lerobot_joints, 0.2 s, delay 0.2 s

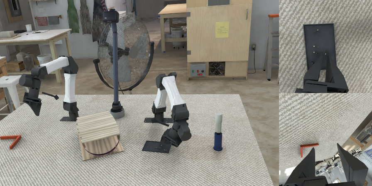R joints -21 -14 106 56 86 36, 351 -375 186, 51 -13 -85, 74 58 35, 69. L joints -24 33 92 73 73 42, 366 351 28, -14 -38 -91, -93 36 -1, 14. Camera 1657 535 852, -91 -20 -37, -18 98 -8
{"right_j1.pos": -21.3, "right_j2.pos": -14.1, "right_j3.pos": 106.4, "right_j4.pos": 56.3, "right_j5.pos": 86.5, "right_j6.pos": 36.0, "right_grip.pos": 92, "left_j1.pos": -24.1, "left_j2.pos": 33.0, "left_j3.pos": 91.8, "left_j4.pos": 72.5, "left_j5.pos": 73.0, "left_j6.pos": 42.3, "left_grip.pos": 19}

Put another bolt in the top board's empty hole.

{"right_j1.pos": -21.3, "right_j2.pos": -14.1, "right_j3.pos": 106.4, "right_j4.pos": 56.3, "right_j5.pos": 86.5, "right_j6.pos": 36.0, "right_grip.pos": 92, "left_j1.pos": -23.7, "left_j2.pos": 34.0, "left_j3.pos": 92.7, "left_j4.pos": 71.0, "left_j5.pos": 73.5, "left_j6.pos": 41.3, "left_grip.pos": 19}
